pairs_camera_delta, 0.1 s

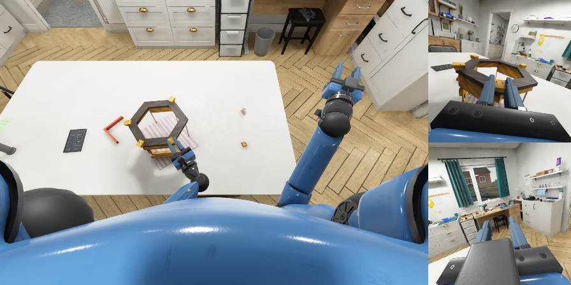R 439 -240 569, 42 -85 32, 91 38 -19, 40. L -187 -2 770, -58 -73 36, 81 -53 25, 23. Base. Head 0 64. Camera 901, 0 -44 -90

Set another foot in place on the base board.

R: position x=+0 y=+0 z=+0 | L: position x=+0 y=+0 z=+1 rotation rx=-0.2 ry=+0.2 rz=+0.0 grip=+17 | base forward=+0 left=+0 turn_left=+0.0 | head pan=+0.2 tilt=+0.0
